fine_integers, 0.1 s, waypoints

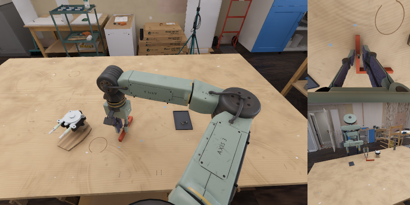R 637 113 40, 1 0 -100, 31 95 0, 21. Base. Camera 239 -3 554, 73 -3 -68, -4 -100 0
63687,11272,4047,4979,30891,38,2087,0,0,0

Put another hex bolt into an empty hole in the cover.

63684,11278,4046,4478,28450,-614,2088,0,-38,1
